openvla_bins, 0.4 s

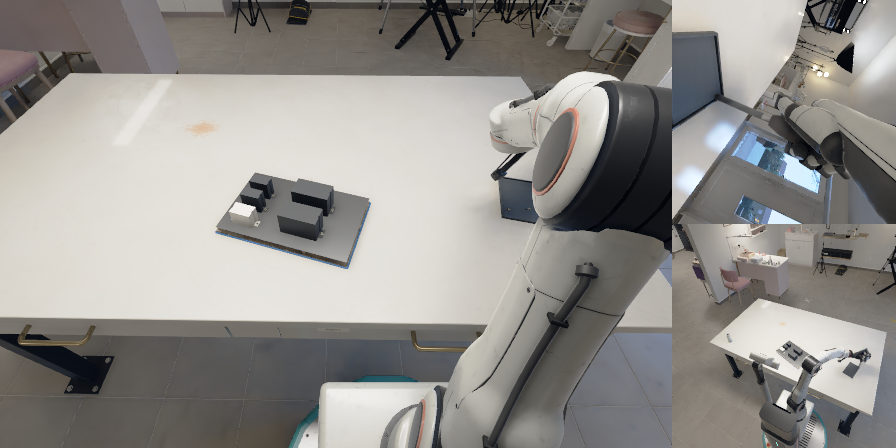R 586 -172 726, 93 36 12, 20 -74 64, 0, tips 93 135 113, 30 45 97, 8 45 81, -16 45 74, -41 59 63. Base. Head 0 50. Camera 592, 0 -64 -77

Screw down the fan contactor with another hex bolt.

133 125 130 129 122 123 0 128 128 128 128 128 128 128 128 128 128 128 128 128 128 128 128 128 128 128 128
